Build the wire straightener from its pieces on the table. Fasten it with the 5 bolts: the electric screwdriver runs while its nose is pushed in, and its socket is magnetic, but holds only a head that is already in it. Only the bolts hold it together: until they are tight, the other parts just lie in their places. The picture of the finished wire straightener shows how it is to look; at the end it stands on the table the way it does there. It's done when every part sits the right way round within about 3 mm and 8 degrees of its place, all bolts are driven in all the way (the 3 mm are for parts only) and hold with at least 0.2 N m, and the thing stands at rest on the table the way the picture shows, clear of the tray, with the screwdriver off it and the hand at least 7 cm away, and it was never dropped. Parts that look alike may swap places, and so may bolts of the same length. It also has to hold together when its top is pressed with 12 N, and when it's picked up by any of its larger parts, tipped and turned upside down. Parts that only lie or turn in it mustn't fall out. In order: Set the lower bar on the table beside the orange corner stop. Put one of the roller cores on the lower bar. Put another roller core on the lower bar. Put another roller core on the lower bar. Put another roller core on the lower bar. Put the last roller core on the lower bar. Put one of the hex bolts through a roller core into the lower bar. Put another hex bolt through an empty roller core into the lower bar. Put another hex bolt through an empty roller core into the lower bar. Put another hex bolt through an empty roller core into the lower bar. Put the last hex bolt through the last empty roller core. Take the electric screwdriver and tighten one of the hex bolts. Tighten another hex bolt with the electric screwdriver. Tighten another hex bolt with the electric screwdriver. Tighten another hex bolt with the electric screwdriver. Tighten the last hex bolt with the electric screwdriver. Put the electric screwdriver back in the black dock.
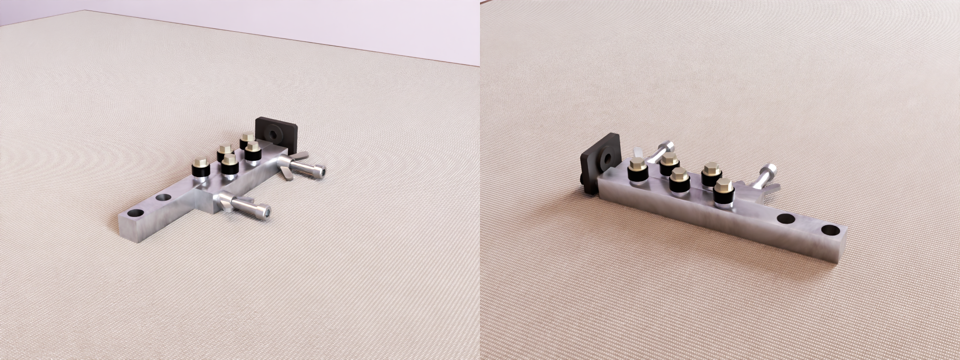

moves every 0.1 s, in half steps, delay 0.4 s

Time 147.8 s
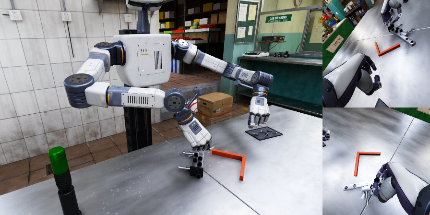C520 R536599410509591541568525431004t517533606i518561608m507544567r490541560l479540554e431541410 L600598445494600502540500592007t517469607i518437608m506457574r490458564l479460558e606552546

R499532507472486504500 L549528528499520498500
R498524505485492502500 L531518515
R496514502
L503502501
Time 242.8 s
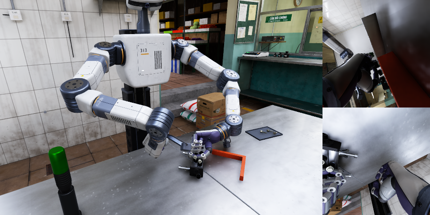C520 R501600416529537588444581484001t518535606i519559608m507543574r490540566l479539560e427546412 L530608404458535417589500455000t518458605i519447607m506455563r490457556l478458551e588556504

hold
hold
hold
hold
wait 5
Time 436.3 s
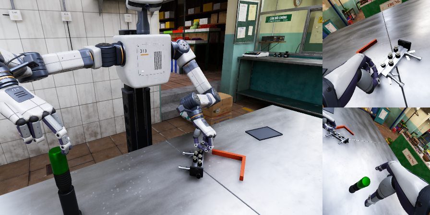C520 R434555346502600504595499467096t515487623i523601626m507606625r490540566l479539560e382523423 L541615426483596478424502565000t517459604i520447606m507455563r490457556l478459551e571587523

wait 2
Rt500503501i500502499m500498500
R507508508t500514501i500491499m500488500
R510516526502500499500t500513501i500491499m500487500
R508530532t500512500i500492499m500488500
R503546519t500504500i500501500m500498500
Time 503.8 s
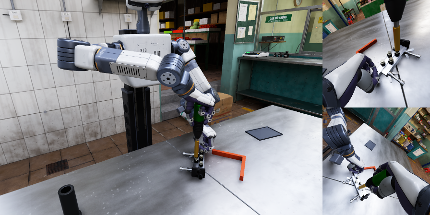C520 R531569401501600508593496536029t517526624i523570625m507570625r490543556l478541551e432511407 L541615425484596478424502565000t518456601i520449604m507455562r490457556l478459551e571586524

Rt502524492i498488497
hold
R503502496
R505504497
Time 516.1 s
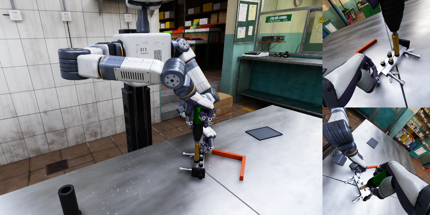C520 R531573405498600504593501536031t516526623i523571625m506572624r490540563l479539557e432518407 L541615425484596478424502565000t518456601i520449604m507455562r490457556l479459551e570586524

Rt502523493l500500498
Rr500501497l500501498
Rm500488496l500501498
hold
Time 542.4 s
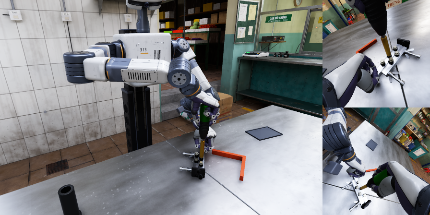C520 R537573409499600504593499536021t516531623i524565625m505570625r490543556l478541551e436521407 L541615425484596478424502565000t518456601i520449604m507455562r490457556l479459551e571586524

hold
hold
hold
hold
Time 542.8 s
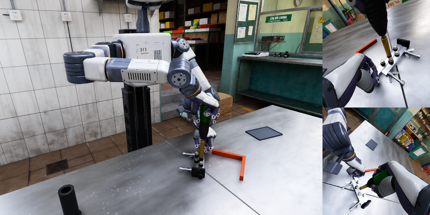C520 R537573409499600504593499536021t516531623i524565625m505570625r490543556l478541550e436521407 L541615425484596478424502565000t518456601i520449604m507455562r490457556l479459551e571586524

R500512496
Rt503531487i497483495m500479493
Rt507533486i497486495
Ri497486495m499479492 L499536503
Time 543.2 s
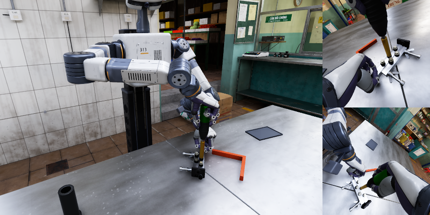C520 R537574409499600504593499536021t516532623i524565625m505570625r490543556l478541551e436521407 L541615425484596478424502565000t518456601i520449604m507455562r490457556l479459551e571586524

R502512492t505530487m500480492
Rt504529489i496486496m500481493e497538504
Rt504528489
hold
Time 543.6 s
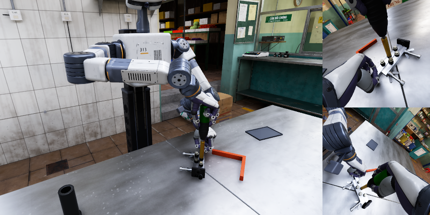C520 R537574409499600504593500536023t515530623i525564625m506571626r490543556l478541550e436521407 L541615425484596478424502565000t518456601i520449604m507455562r490457556l479459551e570586524

Ri497486495
Rt503527489
Rt503527490m500482494
hold
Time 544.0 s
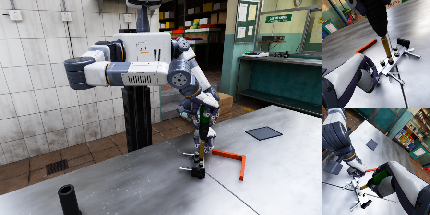C520 R537574409499600504593499536023t516530623i525565625m506571626r490543556l478541550e436526408 L541615425484596478424502565000t518455601i520449604m507455562r490457556l479459551e570585524

Rt503528489i497485495m500481493
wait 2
Rt503529488
hold
R501504493t503527489i496486495
R501490493t503526490i496486496m500482494
R501480493i497487496
R503474494500500500500
R496474493505500497500t503525491
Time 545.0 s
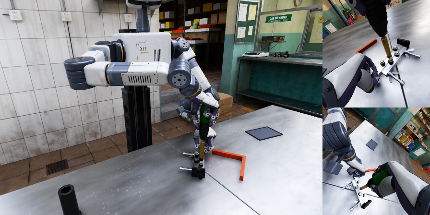C520 R537573409499600504593499536023t516530623i525565625m506571626r490543556l478541550e436526408 L541615425484596478424502565000t518455601i520449604m507455562r490457556l479459551e570585524

R482490492514500497500m500483494 L500534504
R479500491514500497500
hold
Rm500484494
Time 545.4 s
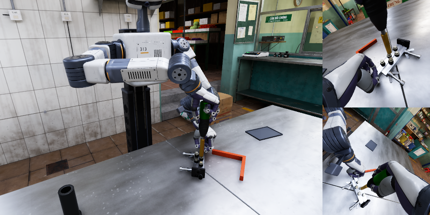C520 R536569409499600505593499536023t517530624i525565625m506571626r490543556l478541550e435524407 L541615425484596478424502565000t518456601i520449604m507455562r490457556l479459551e570585524

hold
R503502496t502525491i497488496
hold
hold
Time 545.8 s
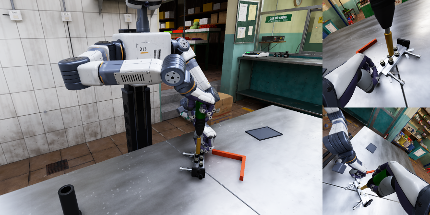C520 R533569408501599511593495536023t517530624i525565625m506570626r490543556l478541550e432526408 L541615425484596478424502565000t518456601i520449604m507455562r490457556l479459551e570585524

hold
hold
Rt501525491
hold
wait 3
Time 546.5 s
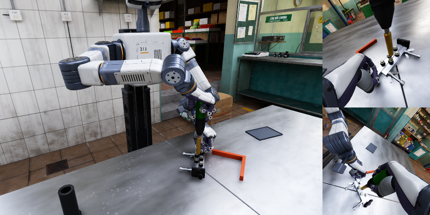C520 R533569408501599511593495536023t517530624i525565625m506571626r490543556l478541550e432526408 L541615425484596478424502565000t518456601i520449604m507455562r490457556l479459551e570585524

hold
hold
hold
hold
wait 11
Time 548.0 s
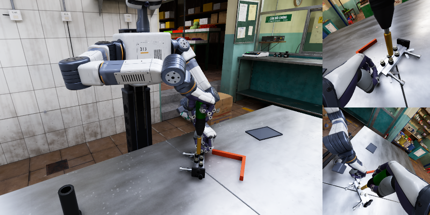C520 R533569408501599511593495536023t517530624i525565625m506571626r490543556l478541550e432526408 L541615425484596478424502565000t518456601i520449604m507455562r490457556l479459551e570585524

Rt502526490
hold
hold
hold
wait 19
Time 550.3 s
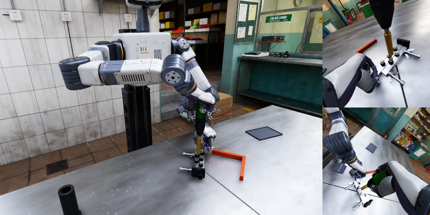C520 R533569408501599511593495536023t517530624i525565625m506571626r490543556l478541550e432526408 L541615425484596478424502565000t518456601i520449604m507455562r490457556l479459551e570585524

hold
hold
hold
hold
Rt501526490
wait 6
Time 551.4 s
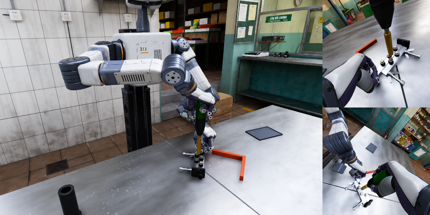C520 R533569408501599511593495536023t516530624i525565625m506571626r490543556l478541550e432526408 L541615425484596478424502565000t518456601i520449604m507455562r490457556l479459551e570585524

Rt502526490
hold
hold
hold
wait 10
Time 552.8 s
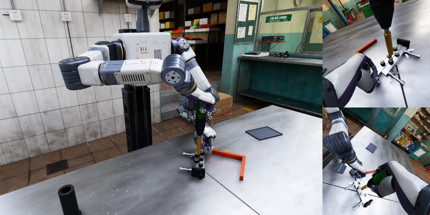C520 R533569408501599511593495536023t516530624i525565625m506571626r490543556l478541550e432526408 L541615425484596478424502565000t518456601i520449604m507455562r490457556l479459551e570585524

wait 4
Rt503526490
hold
hold
Rt502526490
hold
hold
hold
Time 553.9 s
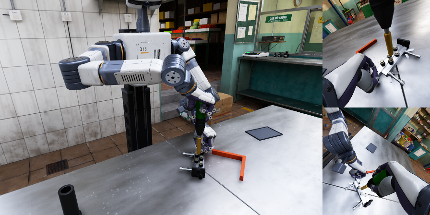C520 R533569408501599511593495536023t517530624i525565625m506571626r490543556l478541550e432526408 L541615425484596478424502565000t518456601i520449604m507455562r490457556l479459551e570585524

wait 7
Ri497489497
hold
hold
Ri498488496
R501500497502500499500
R498500501504502500500
R496500505506502499500
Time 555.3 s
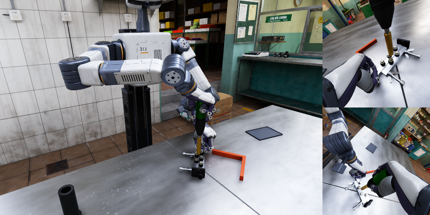C520 R533569408501599511593495536023t517530624i524566626m506571626r490543556l478541550e432526408 L541615425484596478424502565000t518456601i520449604m507455562r490457556l479459551e570585524

R497502504506500499500
R497502499
R499504498
R501504497
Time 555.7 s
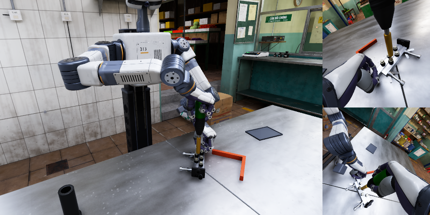C520 R532569409502599514594494535023t517530624i525565625m506571626r490543556l478541550e431526408 L541615425484596478424502565000t518456601i520449604m507455562r490457556l479459551e570585524

hold
hold
hold
hold
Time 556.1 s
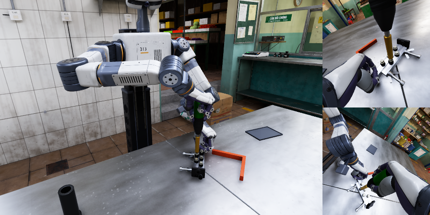C520 R532569410502599515593493535023t517530624i525565625m506571626r490543556l478541550e430527408 L541615425484596478424502565000t518456601i520449604m507455562r490457556l479459551e570585524

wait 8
R502502495
R502504495
R502506495
R502506495
R502506495
R501506497
R503506501t501526490
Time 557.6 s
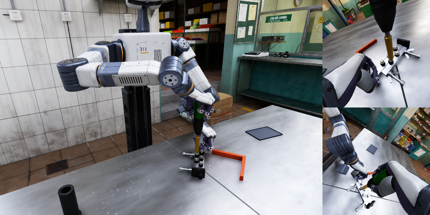C520 R532569410502599515593493535023t517530624i525565625m506571626r490543556l478541550e430527408 L541615425484596478424502565000t518456601i520449604m507455562r490457556l479459551e570585524

R505506504496500502500i497489497
R507506508495500503500
R507504508495500503500t502526490
R506504506496500502500
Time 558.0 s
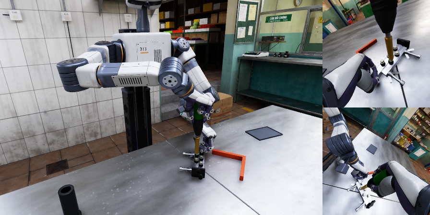C520 R532570410502599515593493535023t517530624i525565625m506571626r490543556l478541550e430527408 L541615425484596478424502565000t518456601i520449604m507455562r490457556l479459551e570585524

R506506506496500500500
R506506506494500501500
R505504509
R505504504498500501500
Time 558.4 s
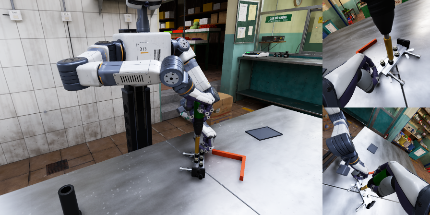C520 R532570412501599511594495535023t516530624i524565625m506571626r490543556l478541550e430526408 L541615425484596478424502565000t518456601i520449604m507455562r490457556l479459551e570585524

hold
hold
hold
hold
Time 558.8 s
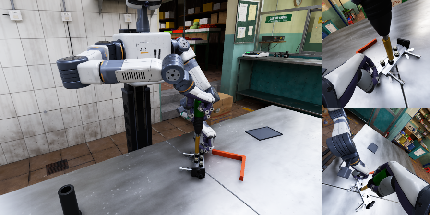C520 R533570414500600508594497535023t516530624i524565626m506571626r490543556l478541550e430525408 L541615425484596478424502565000t518456601i520449604m507455562r490457556l479459551e570585524

hold
Re501512502
Le496510505
hold
hold
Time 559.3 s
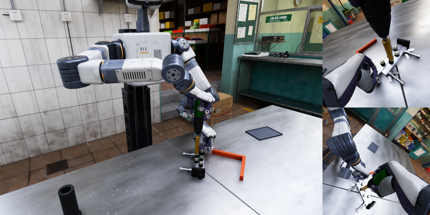C520 R533570414500600507594498535023t516530624i524565626m506571626r490543556l478541550e430525407 L541615425484596478424502565000t518456601i520449604m507455562r490457556l479459551e570585524

hold
hold
hold
hold
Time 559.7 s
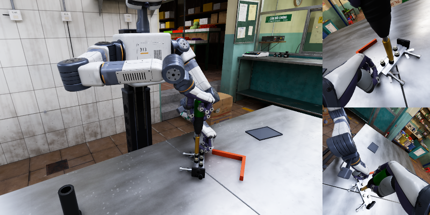C520 R533570414500600507594498535023t516530624i524565626m506571626r490543556l478541550e431527408 L541615425484596478424502565000t518456601i520449604m507455562r490457556l479459551e570586524

hold
hold
hold
hold
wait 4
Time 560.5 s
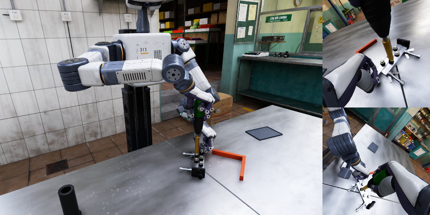C520 R533570414500600507594498535023t516530624i524565626m506571626r490543556l478541550e431527408 L541615425484596478424502565000t518456601i520449604m507455562r490457556l479459551e570586524

hold
hold
hold
hold
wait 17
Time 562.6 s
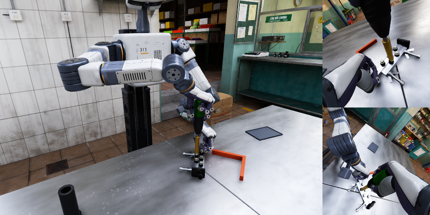C520 R533570414500600507594498535023t516530624i524565626m506571626r490543556l478541550e431527408 L541615425484596478424502565000t518456601i520449604m507455562r490457556l479459551e570586524

hold
hold
R504500495
R504494495
R504488498
R504490498
R503496496
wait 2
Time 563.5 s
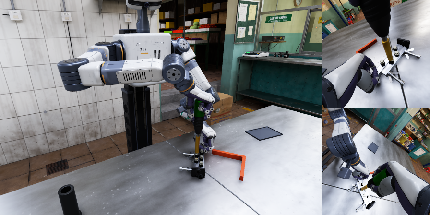C520 R533569414500600507594498535023t516530624i524565626m506571626r490543556l478541550e431526408 L541615425484596478424502565000t518456601i520449604m507455562r490457556l479459551e570586524

hold
hold
hold
hold
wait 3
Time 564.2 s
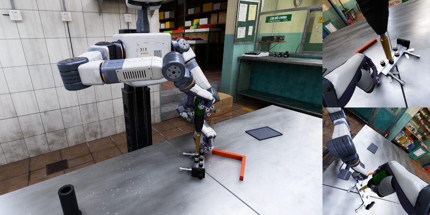C520 R533568414500600507594497535023t516530624i524565626m506571626r490543556l478541550e431526408 L541615425484596478424502565000t518456601i520449604m507455562r490457556l479459551e570586524

hold
hold
hold
hold
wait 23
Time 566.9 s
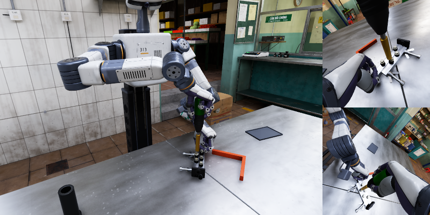C520 R533568414500600507594497535023t516530624i524565626m506571626r490543556l478541550e431526408 L541615425484596478424502565000t518456601i520449604m507455562r490457556l479459551e570586524

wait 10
Ri498489497
hold
hold
hold
Rm500485495
Ri498490497
hold
Rt502525490
hold
hold
hold
hold
hold
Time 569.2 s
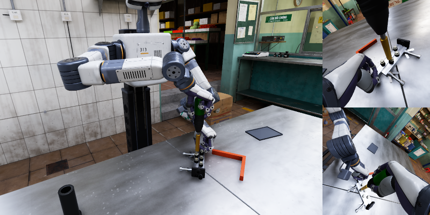C520 R533568414500600507594497535023t516530624i525565626m505571626r490543556l478541550e431526408 L541615425484596478424502565000t518456601i520449604m507455562r490457556l479459551e570586524

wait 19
R502500495
R498500488504500500500
R495502478510500497500
R493504474511498494500
R494504476509498495500
R495504482508500498500
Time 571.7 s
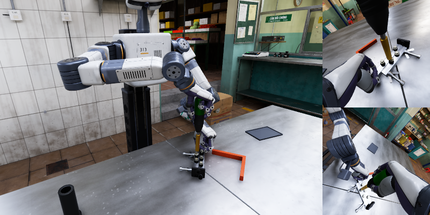C520 R533568414500600508594497535023t516530624i525565626m505571626r490543556l478541550e430526408 L541615425484596478424502565000t518456601i520449604m507455562r490457556l479459551e570586524

R498504488506500499500
hold
hold
hold
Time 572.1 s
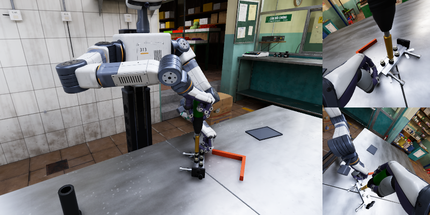C520 R531569410503599514593492536023t516530624i525565626m505571626r490543556l478541550e429529408 L541615425484596478424502565000t518456601i520449604m507455562r490457556l479459551e570586524

hold
hold
hold
hold
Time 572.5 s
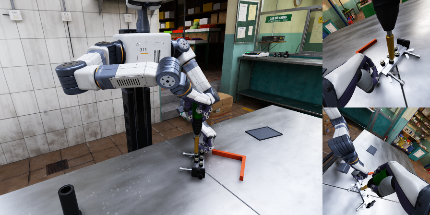C520 R531569409503599516593491535023t516530624i525565626m505571626r490543556l478541550e429529408 L541615425484596478424502565000t518456601i520449604m507455562r490457556l479459551e570586524

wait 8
R503504494
R503506494
R502506495
R501506497
Rt502524491
R502506499498500501500
R506506503496500502500
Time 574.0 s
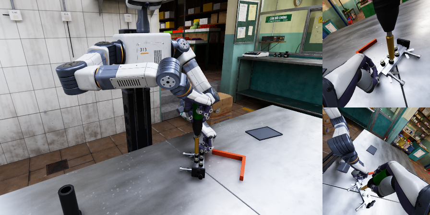C520 R531570409503599516593491536023t516530624i525565626m505571626r490543556l478541550e429530408 L541615425484596478424502565000t518456601i520449604m507455562r490457556l479459551e570586524

R508506507495500503500
R509506509495500503500
R508506510497500504500
R508504510496500502500
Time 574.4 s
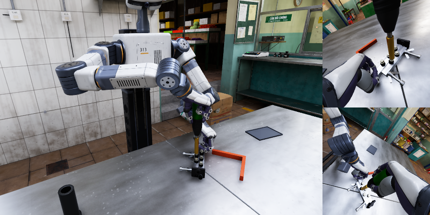C520 R531570410503599515593492536023t517530624i525565626m505571626r490543556l478541550e429529408 L541615425484596478424502565000t518456601i520449604m507455562r490457556l479459551e570586524

R509504509495500503500
R509504509495500503500t502525490
R507506505i497489496
R504506500
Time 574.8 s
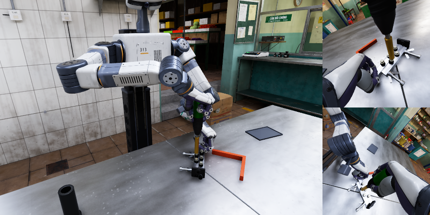C520 R532570412501599511593495536023t516530624i525565626m505571626r490543556l478541550e430528408 L541615425484596478424502565000t518456601i520449604m507455562r490457556l479459551e570586524

R504504498t502527490
Rm501485494
Rt502526490
hold
